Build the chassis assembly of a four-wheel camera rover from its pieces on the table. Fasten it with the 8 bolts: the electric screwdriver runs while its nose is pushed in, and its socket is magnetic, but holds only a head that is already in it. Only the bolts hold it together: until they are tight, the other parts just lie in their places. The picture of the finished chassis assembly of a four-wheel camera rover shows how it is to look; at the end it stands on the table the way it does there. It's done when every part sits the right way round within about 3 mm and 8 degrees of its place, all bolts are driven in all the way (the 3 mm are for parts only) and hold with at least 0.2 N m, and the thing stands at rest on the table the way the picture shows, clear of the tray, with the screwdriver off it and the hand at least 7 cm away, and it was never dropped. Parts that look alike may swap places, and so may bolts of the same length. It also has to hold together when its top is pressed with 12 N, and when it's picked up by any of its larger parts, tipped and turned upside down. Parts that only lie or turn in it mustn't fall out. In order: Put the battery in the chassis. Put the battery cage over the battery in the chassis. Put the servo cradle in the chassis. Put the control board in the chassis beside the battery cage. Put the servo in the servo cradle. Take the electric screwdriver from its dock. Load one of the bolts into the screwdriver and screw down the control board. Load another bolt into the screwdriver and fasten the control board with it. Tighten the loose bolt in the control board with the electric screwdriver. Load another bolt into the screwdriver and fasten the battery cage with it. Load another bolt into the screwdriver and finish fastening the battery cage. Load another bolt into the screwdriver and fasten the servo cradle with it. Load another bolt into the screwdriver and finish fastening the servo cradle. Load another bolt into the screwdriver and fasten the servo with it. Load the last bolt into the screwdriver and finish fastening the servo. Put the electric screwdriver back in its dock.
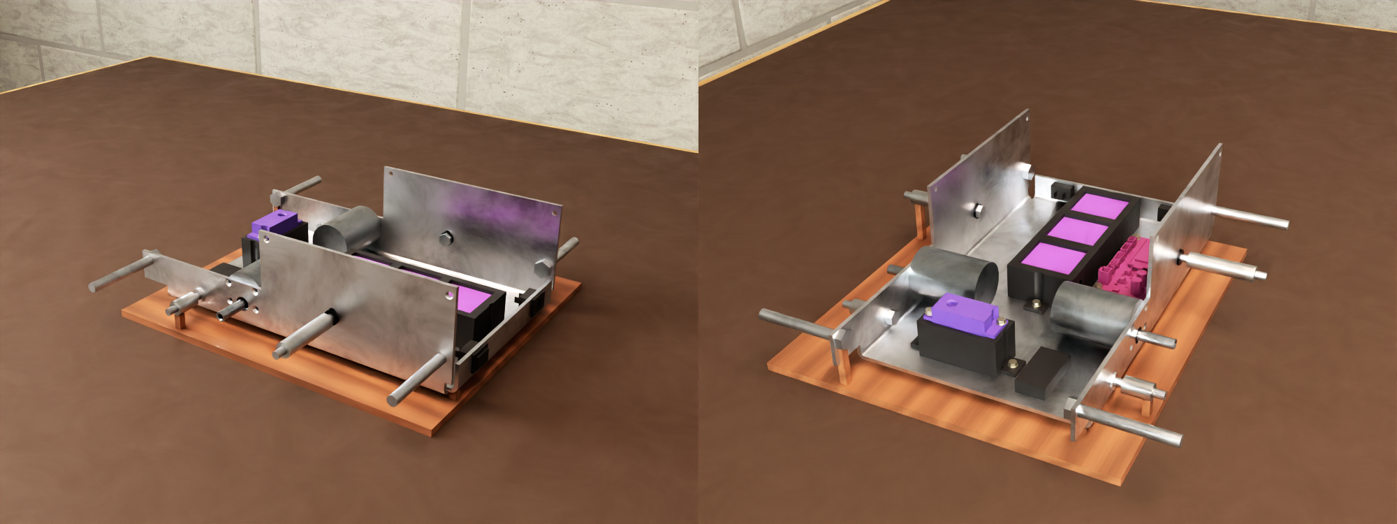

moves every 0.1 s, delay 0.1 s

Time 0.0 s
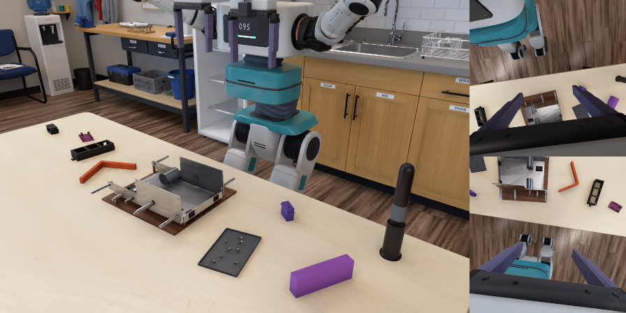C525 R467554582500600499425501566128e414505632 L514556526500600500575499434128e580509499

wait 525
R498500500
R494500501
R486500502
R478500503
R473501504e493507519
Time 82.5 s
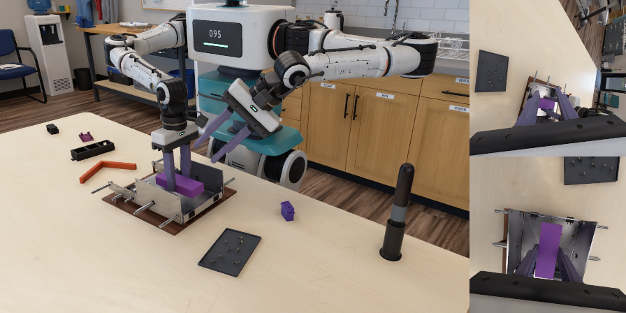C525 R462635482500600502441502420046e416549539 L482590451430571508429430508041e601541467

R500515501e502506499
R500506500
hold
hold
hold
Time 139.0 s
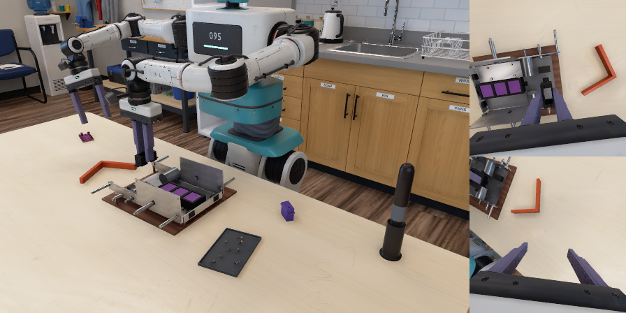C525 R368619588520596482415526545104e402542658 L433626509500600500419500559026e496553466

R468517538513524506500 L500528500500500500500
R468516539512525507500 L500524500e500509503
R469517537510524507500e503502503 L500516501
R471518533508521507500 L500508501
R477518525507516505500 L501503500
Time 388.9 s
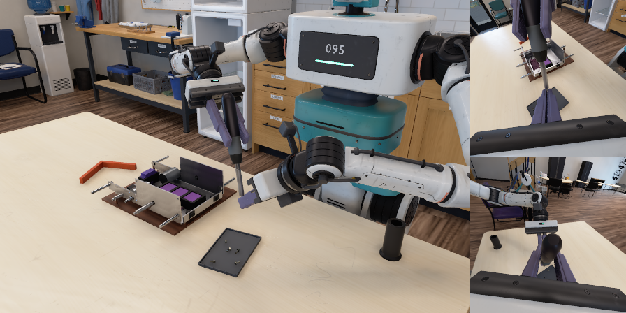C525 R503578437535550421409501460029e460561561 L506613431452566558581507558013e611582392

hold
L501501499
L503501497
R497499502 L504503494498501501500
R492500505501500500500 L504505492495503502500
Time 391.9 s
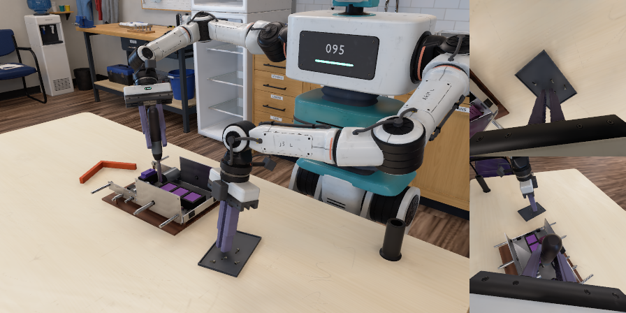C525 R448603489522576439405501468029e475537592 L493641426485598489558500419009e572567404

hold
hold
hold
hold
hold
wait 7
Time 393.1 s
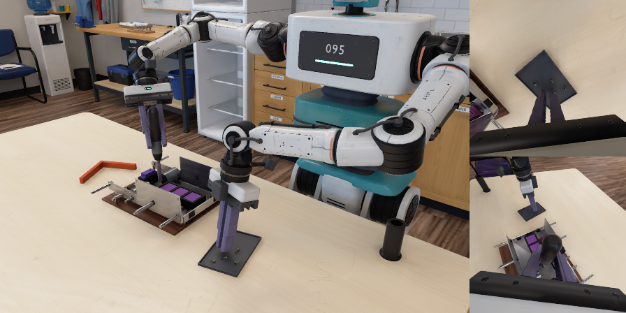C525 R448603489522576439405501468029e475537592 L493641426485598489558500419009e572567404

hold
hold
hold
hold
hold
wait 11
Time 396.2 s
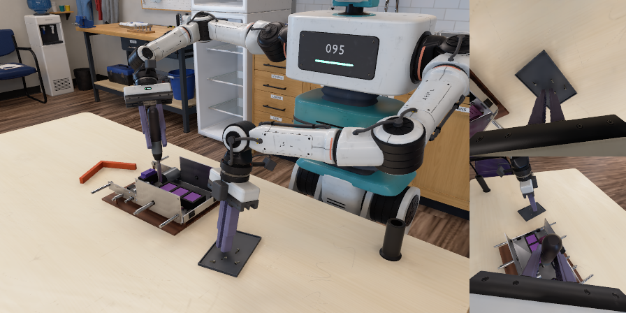C525 R448603489522576439405501468029e475537592 L493641426485598489558500419009e572567404

L503500498500493500500
L506500498500488500500
L509500497500483500500
L510500497500481500500
L509500497500481500500
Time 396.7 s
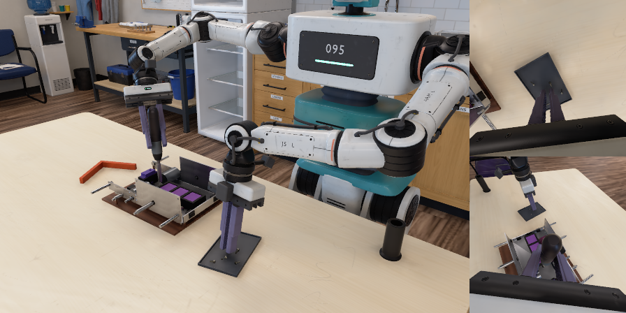C525 R448603489522576439405501468029e475537592 L498641425488598485579500438009e573569404

L508500497500484499500
L507500498500488500500
L504499499500493500500e500498499
hold
L500500500
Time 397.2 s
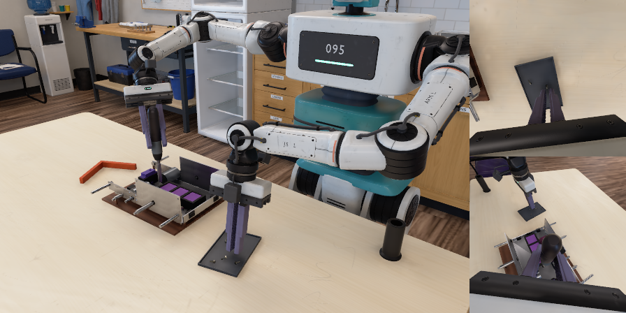C525 R448603489522576439405501468029e475537592 L500640424491598484587500451009e573569403

hold
hold
hold
hold
hold
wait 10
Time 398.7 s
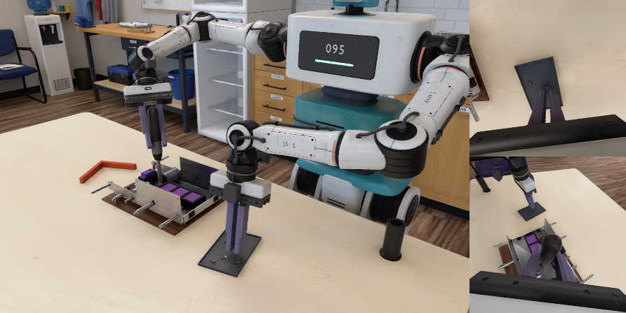C525 R448603489522576439405501468029e475537592 L500641424491598484587500451009e573569404

hold
hold
hold
hold
hold
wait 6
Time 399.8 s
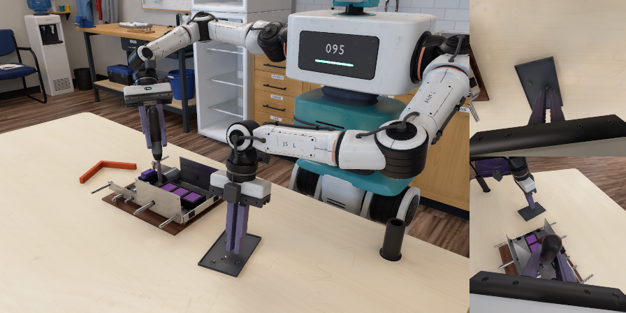C525 R448603489522576439405501468029e475537592 L500641424491598484587500451009e573569404

hold
hold
hold
hold
hold
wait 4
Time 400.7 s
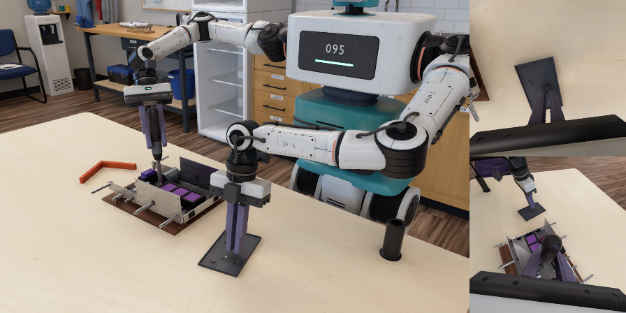C525 R448603489522576439405501468029e475537592 L500641424491598484587500451009e573569404

hold
hold
hold
hold
hold
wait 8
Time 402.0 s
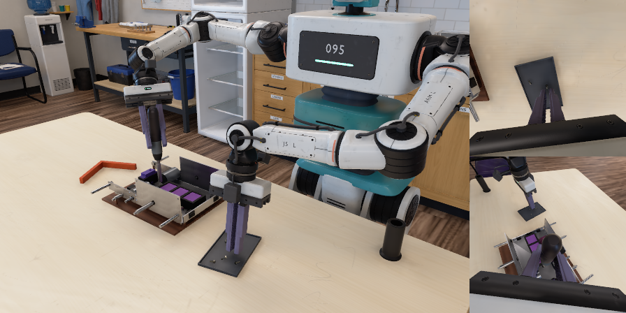C525 R448603489522576439405501468029e475537592 L500641424491598484587500451009e573569404

hold
hold
hold
hold
hold
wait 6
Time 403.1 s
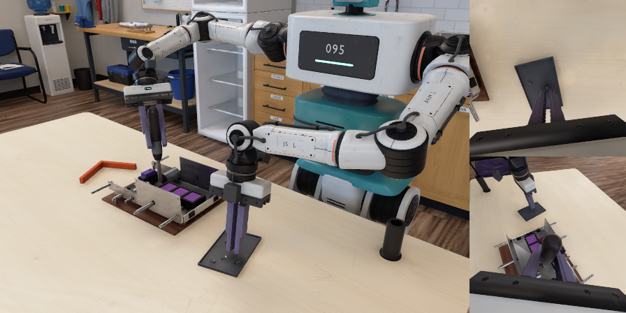C525 R448603489522576439405501468029e475537592 L500641424491598484587500451009e573569404

hold
hold
hold
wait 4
L500502500
R500501500 L501504500
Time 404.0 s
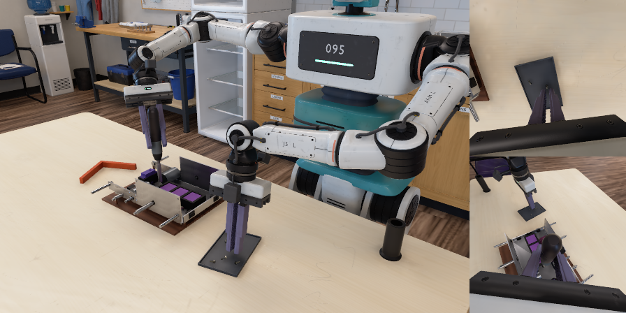C525 R448603489522576439405501468029e475537592 L500641424491598484587500451009e573569404

R500506499 L501505501
R500509499 L500505500
R500509500 L500505500
R500506500 L501504501
R501504499
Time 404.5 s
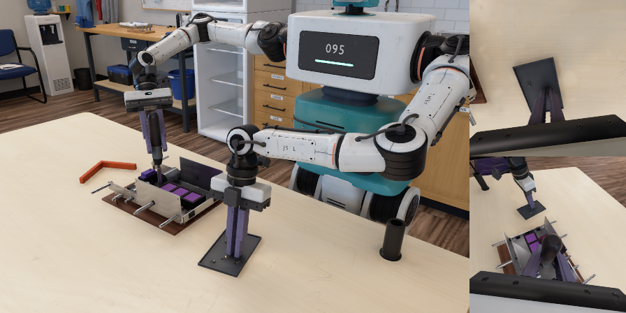C525 R448607489522576439405501468029e474538591 L500643424491598483587500451009e573570404

R501502498 L500500500
R501502499
R500502500
hold
hold
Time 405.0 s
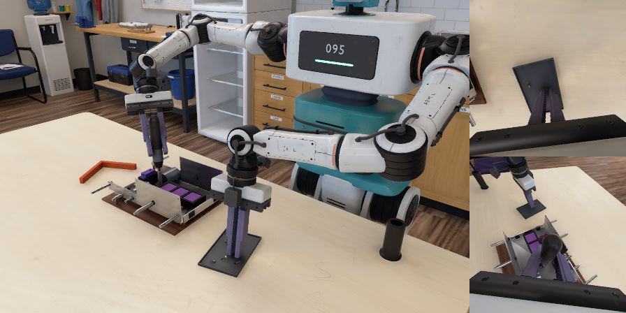C525 R448609488522576439405501468029e474538591 L500643424491598484587500451009e573570404

L500500500499501500491
hold
L500500500500500500500
hold
hold
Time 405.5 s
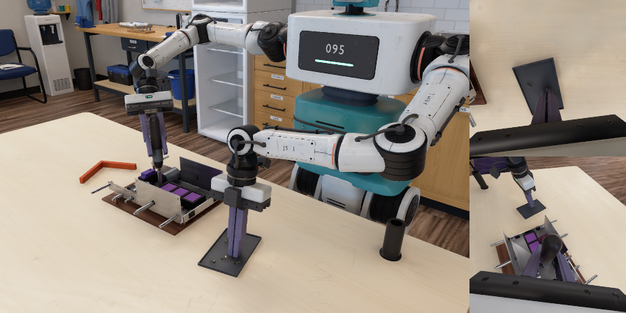C525 R448609488522576439405501468029e474538591 L500643424491598483587499451002e573570404

hold
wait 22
R500500500
R500501500
R500502500
R500502500
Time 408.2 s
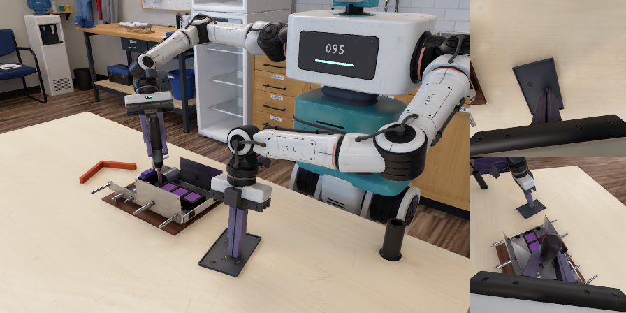C525 R448609488522576439405501468029e474538590 L500643424491598483587499451001e573570404

hold
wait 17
R500501500
R500502500
R500505500
R500507500
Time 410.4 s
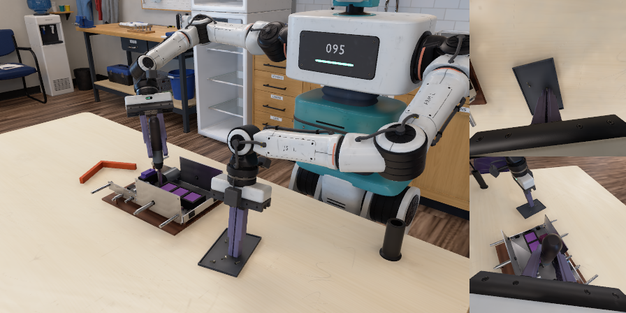C525 R448610488522576439405501468029e474539590 L500643424491598483587499451001e573570404

R500507500 L500499500
R500507500 L499497500
L499493499
L500489500
R499506500 L500486500502499500500
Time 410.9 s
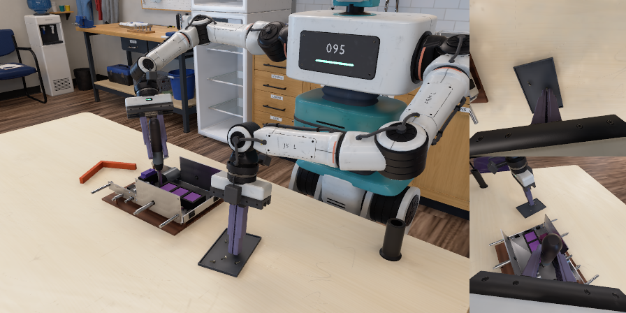C525 R448610488522576439405501468029e473539590 L500640424491598484587500451001e573569404

L500486499504497500500
R500507500 L500487499508495500500
L501490500511493500500
L502493501513492500500
L503495501514491500500
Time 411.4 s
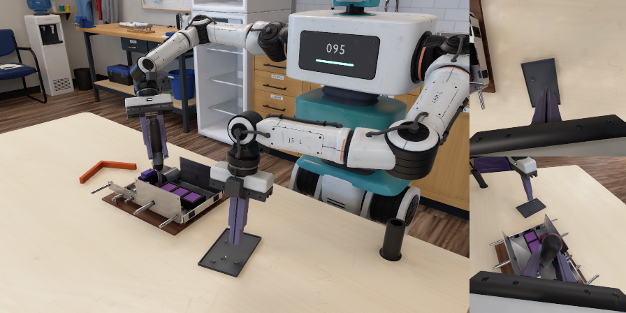C525 R448611488522576439405501468029e473539590 L501634424491600498592507460001e577569400

L503495501515491500500
L503495501516490499500
L503494502515490498500
L503494502515491497500e507502496
L503495502515491497500
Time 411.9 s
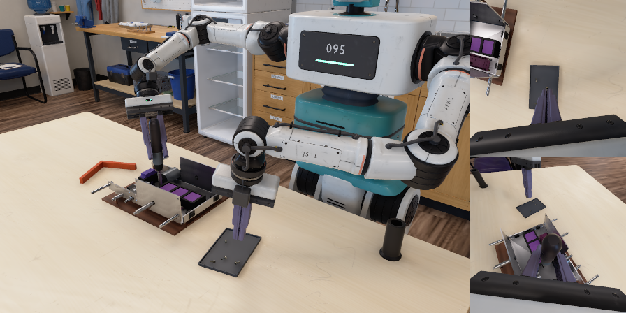C525 R448611488522576439405501468029e473539590 L504631425492596528598513483001e582571398

R500506500 L502494501515491497500
L503494501515492496500
R500506499 L503494501515492495500
L503494501515492495500
R500506500 L503494500515492494500
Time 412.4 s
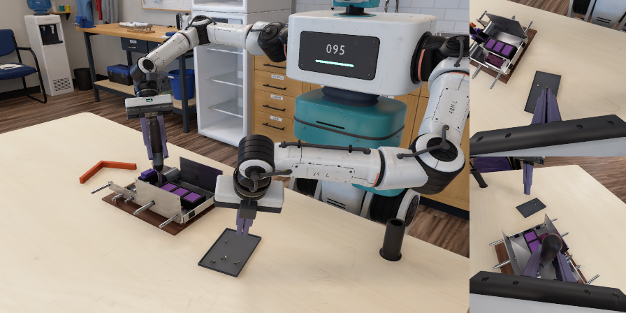C525 R448611488522577439405501468029e473539590 L506628426493586550600509500001e584574398

R500506500 L503493500515492493500
R500507500 L503493501515493493500
L502493501514493494500
L502494500512494494500
L501495500509496495500
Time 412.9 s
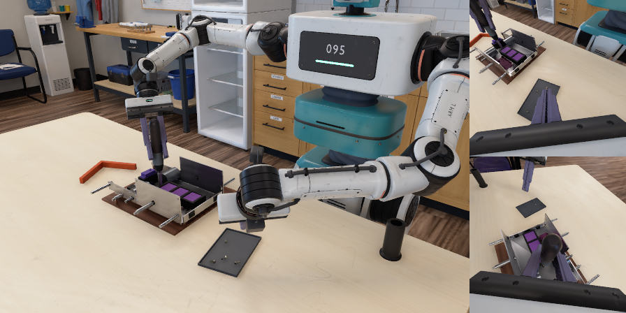C525 R448611488522576439405501468029e473539590 L508624427494570571599494514001e583575399

L500497500506498496500
L500498500504499498500
hold
hold
hold
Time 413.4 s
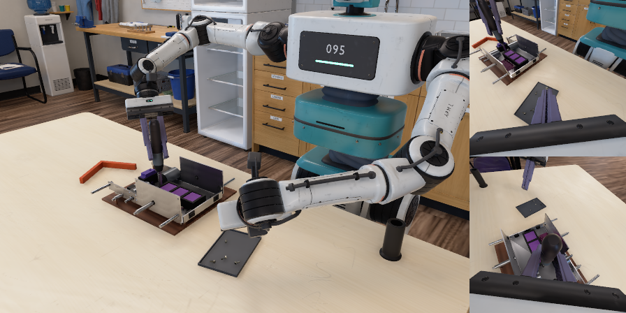C525 R448611488522576439405501468029e473539590 L508623427494566575598490516001e582575400

hold
hold
hold
hold
hold
